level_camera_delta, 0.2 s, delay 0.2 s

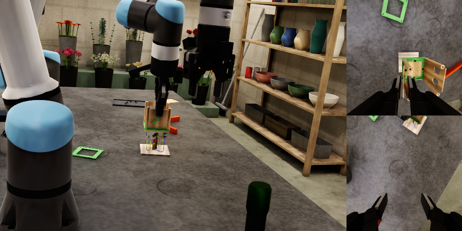R 97 188 955, 0 100 -1, 81 1 59, 69. L -11 288 1146, -2 99 17, -12 -17 98, 14. Camera 439, 3 26 97, 100 -10 0

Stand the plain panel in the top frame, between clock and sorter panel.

R500500500500500500500 L501494499500500500501
